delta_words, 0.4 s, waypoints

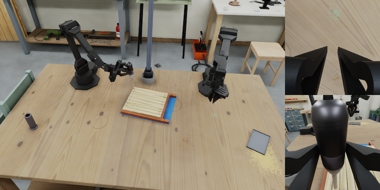R -77 818 1157, 98 13 -17, -17 -1 -99, 36. L 398 853 907, 0 100 -2, 62 -1 -79, 17. Camera 1005, 0 66 75, 100 0 0

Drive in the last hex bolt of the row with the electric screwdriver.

R left 1 away 2 tipaway 0 close 4 L right 0 tipaway 0 close 1
